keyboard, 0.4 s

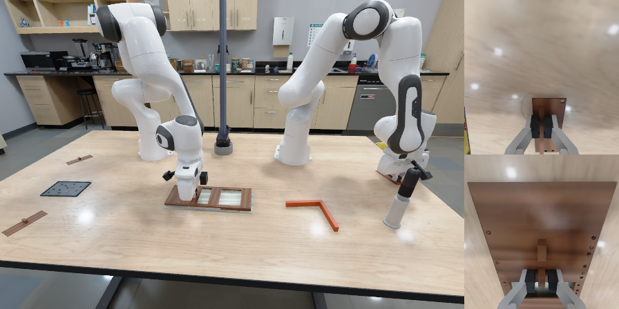R -147 498 658, 0 100 0, 10 0 100, 15. L 684 511 759, 0 100 0, -98 0 -20, 5. Camera 532, -1 46 89, 100 1 0

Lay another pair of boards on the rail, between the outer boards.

R> r7 z6 L> a6 r45 s6 i1 q1 j1 x5
